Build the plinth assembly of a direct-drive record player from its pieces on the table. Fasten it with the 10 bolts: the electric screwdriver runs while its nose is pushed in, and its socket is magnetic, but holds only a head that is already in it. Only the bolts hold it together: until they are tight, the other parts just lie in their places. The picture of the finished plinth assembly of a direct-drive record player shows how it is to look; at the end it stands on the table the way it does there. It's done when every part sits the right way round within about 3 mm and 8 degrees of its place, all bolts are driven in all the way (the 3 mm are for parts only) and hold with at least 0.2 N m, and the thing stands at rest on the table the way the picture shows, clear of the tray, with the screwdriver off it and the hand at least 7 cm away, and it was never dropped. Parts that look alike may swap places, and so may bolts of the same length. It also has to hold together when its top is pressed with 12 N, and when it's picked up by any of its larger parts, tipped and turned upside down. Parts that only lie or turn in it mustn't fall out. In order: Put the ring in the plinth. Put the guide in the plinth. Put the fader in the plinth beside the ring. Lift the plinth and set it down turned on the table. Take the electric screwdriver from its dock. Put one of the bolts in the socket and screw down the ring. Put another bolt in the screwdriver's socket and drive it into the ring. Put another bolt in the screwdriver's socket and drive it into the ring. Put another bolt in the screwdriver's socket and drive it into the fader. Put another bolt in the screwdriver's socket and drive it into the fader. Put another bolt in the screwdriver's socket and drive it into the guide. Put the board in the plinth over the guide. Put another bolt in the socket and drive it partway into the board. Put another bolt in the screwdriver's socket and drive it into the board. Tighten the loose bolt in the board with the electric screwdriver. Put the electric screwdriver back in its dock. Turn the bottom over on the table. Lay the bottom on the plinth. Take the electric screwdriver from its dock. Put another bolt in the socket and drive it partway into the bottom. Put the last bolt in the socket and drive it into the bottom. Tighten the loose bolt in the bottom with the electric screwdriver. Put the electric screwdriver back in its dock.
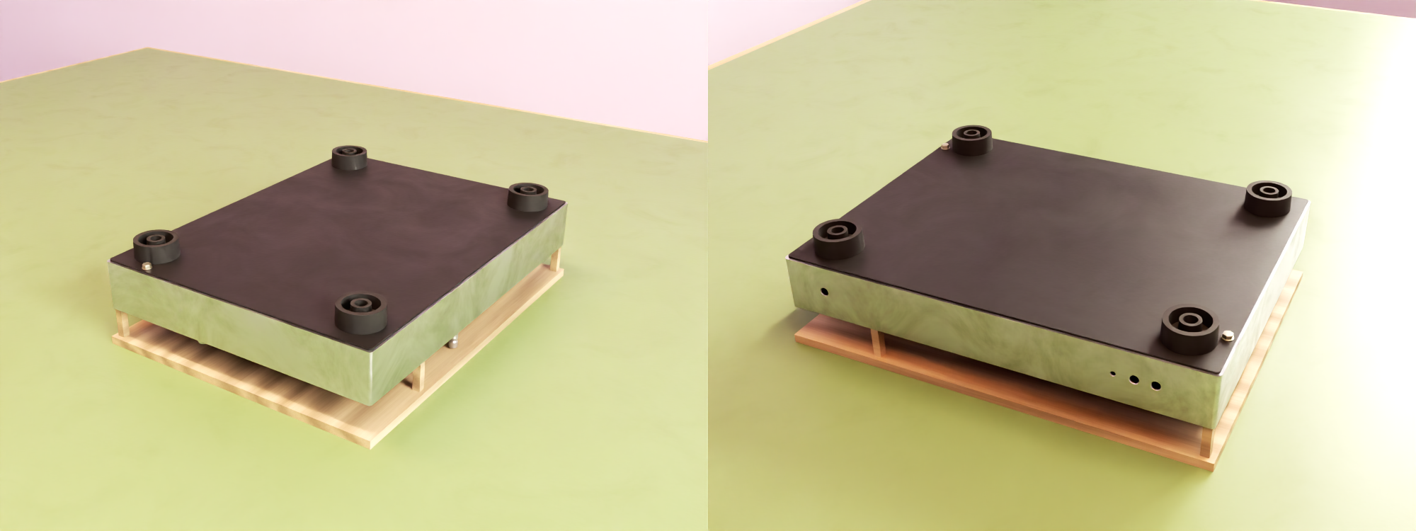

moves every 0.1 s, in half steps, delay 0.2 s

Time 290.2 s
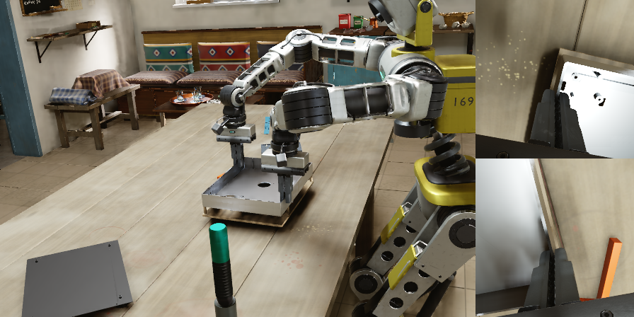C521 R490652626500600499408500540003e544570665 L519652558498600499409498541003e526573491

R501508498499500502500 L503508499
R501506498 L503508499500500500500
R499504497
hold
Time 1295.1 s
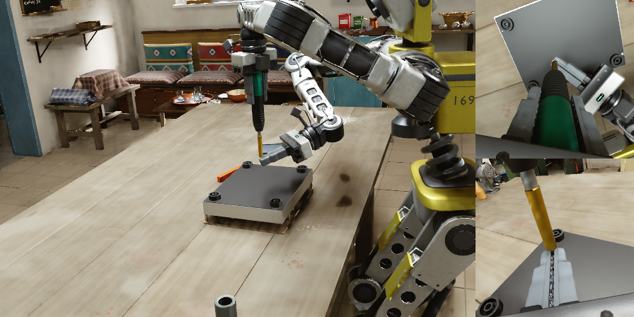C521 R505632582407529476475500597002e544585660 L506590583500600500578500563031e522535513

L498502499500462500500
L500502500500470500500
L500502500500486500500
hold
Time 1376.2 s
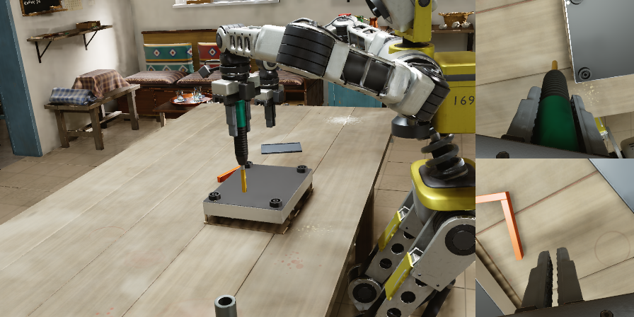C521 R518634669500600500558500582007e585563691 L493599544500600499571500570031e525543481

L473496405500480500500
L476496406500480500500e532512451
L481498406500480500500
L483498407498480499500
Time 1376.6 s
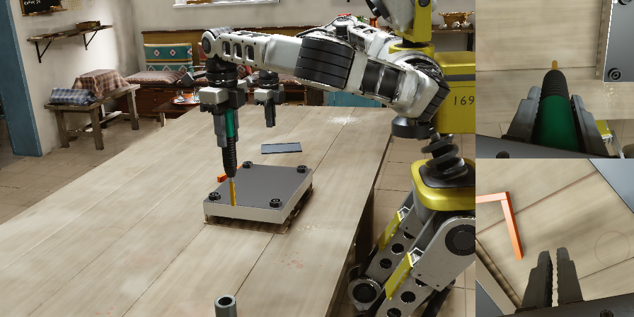C521 R518634669500600500558500582007e585563691 L486598521500600500557500582031e533547466

L485500406498478499500
L488500405500478500500
L492502405499480502500e533516463
L495504404499480502500
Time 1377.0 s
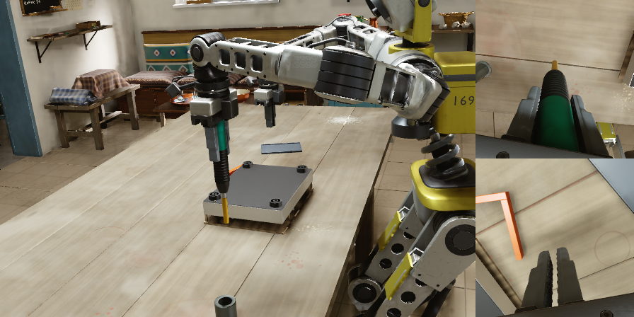C521 R518634669500600500558500582007e585563691 L482598500501600500543500590031e539552457

L497504405500480500500
L501506405500480500500
L503506406498482499500
L503506406500482500500
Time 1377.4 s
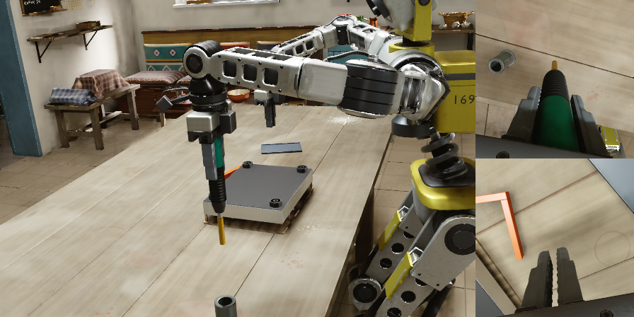C521 R518634669500600500558500582007e585563691 L481600479500600500529500596031e546556450

L502506408500480500500
L501504410500480500500
L502504417498484499500e515504492
L503512439497488501500
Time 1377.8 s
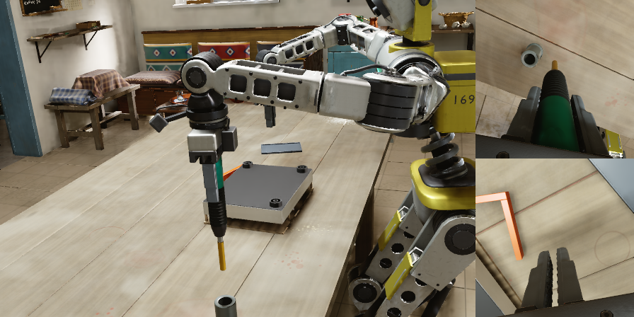C521 R518633669500600500558500582007e585563691 L482602459500600501515499599031e551560446

L504520464
L502522486500498500500
L501514498
L499506502
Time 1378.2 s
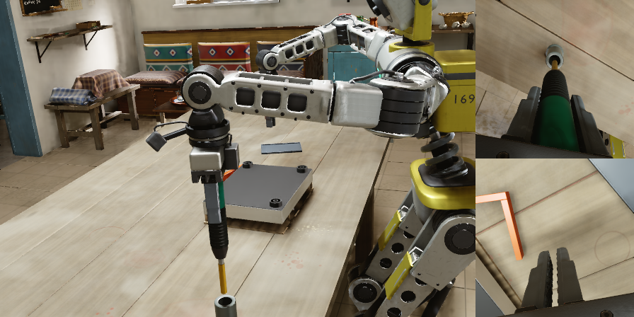C521 R518633669500600500558499582007e585563691 L482606449500600500510500600031e553562445

hold
L499498502
hold
hold
hold
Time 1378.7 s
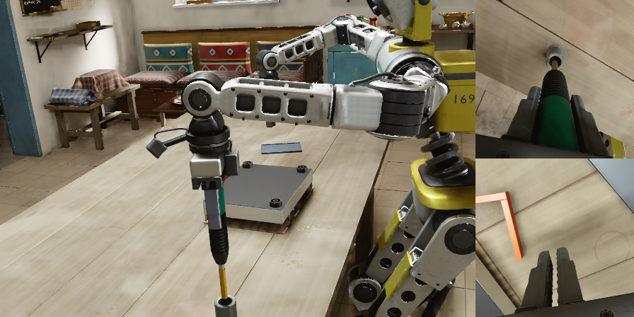C521 R518634669500600500558499582007e585563691 L482607450500600500510500600031e553562445

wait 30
L500510500
L500526500
L502544501
L503554504
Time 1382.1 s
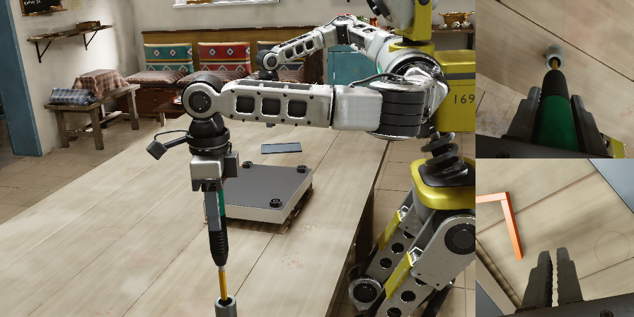C521 R518634669500600500558499582007e585562691 L482609450500600500510500600031e553562445

L504558502
L502558501
L500550500
L499536502
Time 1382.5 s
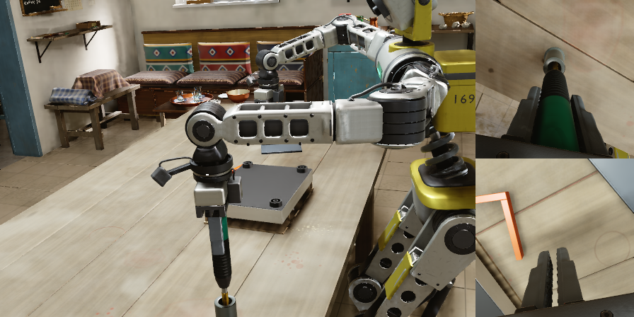C521 R518633669500600500558499582007e585562691 L482623450500600500510500600031e554566444

L499522502
L499514502
L500506500
hold
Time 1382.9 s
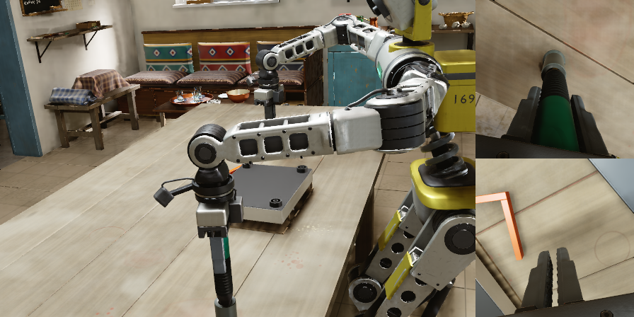C521 R518633669500600500558499582007e585562691 L482629450500600500510500600031e554567444

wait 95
L499500502502500501523
hold
hold
hold
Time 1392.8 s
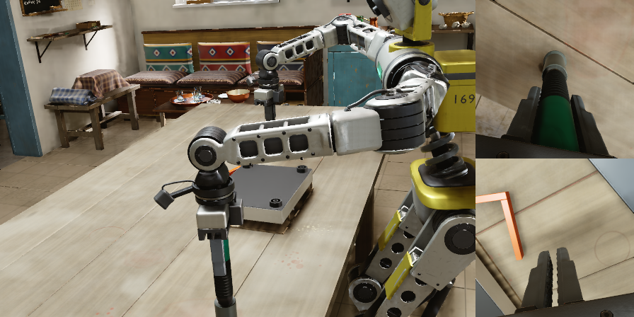C521 R518633669500600500558499582007e585562691 L482629450500600500510500600040e553567444

hold
hold
hold
L501488498
L502474496
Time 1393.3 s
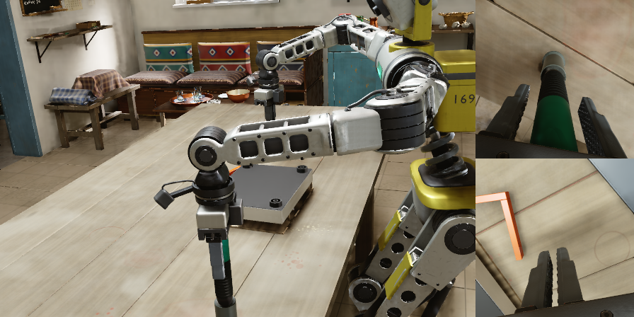C521 R518634669500600500558500582007e585563691 L482629450500600500510500600054e554567444

L501456498
L501442498
L500434500
L499432502
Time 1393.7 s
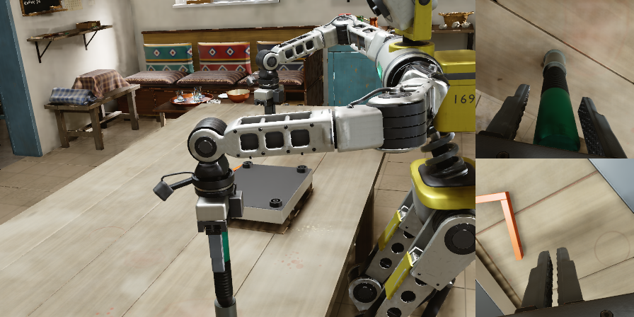C521 R518634669500600500558500582007e585563691 L482622450500600500510500600054e554566444

L499434502
L502438501
L502452501
L500468500
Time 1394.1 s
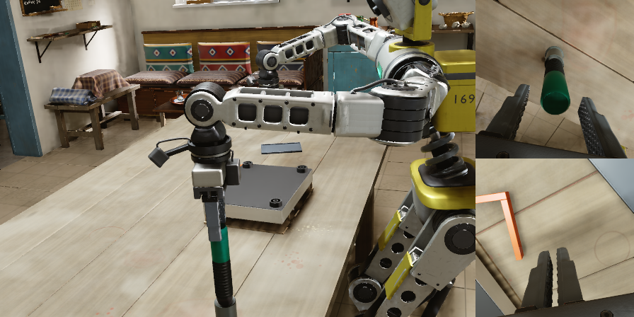C521 R518634669500600500558500582007e585563691 L482608450500600500510500600054e553563445

L498484499
hold
hold
hold
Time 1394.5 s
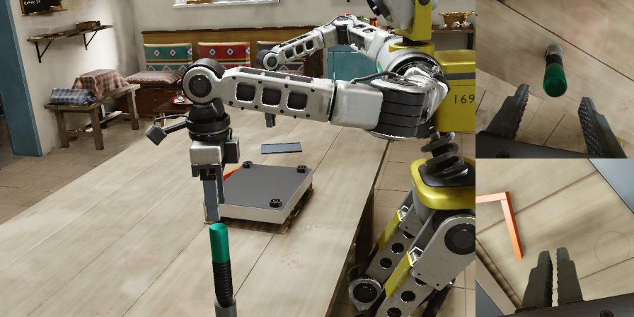C521 R518634669500600500558500582007e585563691 L482602450500600500510500600054e553562445

hold
hold
hold
hold
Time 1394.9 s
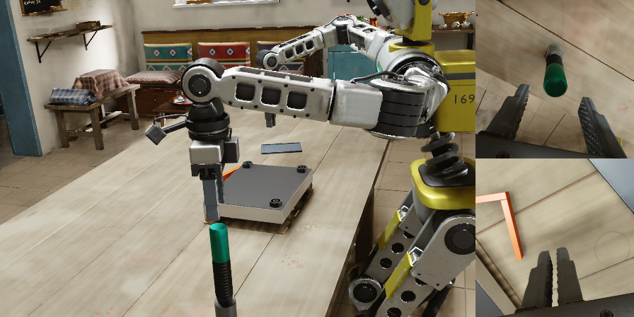C521 R518633669500600500558500582007e585562691 L482602450500600500510500600054e553562445

hold
hold
hold
hold
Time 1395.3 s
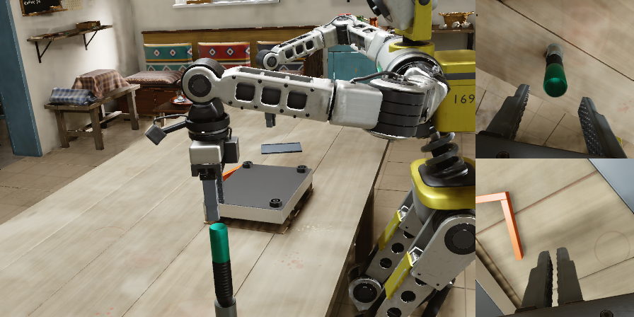C521 R518633669500600500558500582007e585562691 L482602450500600500510500600054e553562445

done
